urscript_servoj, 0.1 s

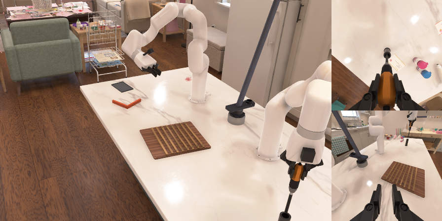R joints -51 6 23 122 40 108 -145, 379 -310 1018, -32 87 -36, 94 34 0, 22. L joints 65 -41 -88 88 -40 95 -154, 380 738 1076, -2 -3 -100, -77 64 0, 27. Camera 1141 1253 1740, -41 -77 -49, -89 46 2
servoj([-0.8904, 0.1015, 0.4089, 2.1374, 0.6972, 1.8805, -2.5263]) # right
rq_move(192) # right
servoj([1.1422, -0.7232, -1.5353, 1.5337, -0.7024, 1.6505, -2.6937]) # left
rq_move(178) # left

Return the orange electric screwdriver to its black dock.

servoj([1.1191, -0.7465, -1.5417, 1.6038, -0.7239, 1.5945, -2.6767]) # left
rq_move(252) # left
